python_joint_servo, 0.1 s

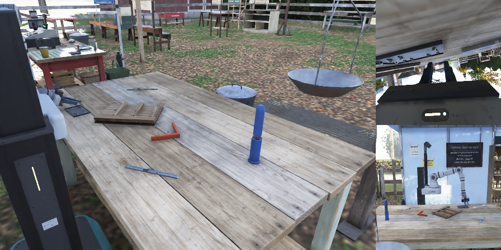R joints 13 68 107 -105 61 3, 521 -299 41, 7 -88 -46, 99 1 13, 25. Torso joints 585. Base. Camera -1012 9 578, 73 -53 -44, -59 -81 0
arm.servo_j([0.227, 1.188, 1.863, -1.826, 1.062, 0.050])
arm.gripper.move(0.025)
torso.move(0.585)
base.move(0.000, 0.000, 0.000)

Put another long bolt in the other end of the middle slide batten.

arm.servo_j([0.225, 1.198, 1.862, -1.852, 1.065, 0.078])
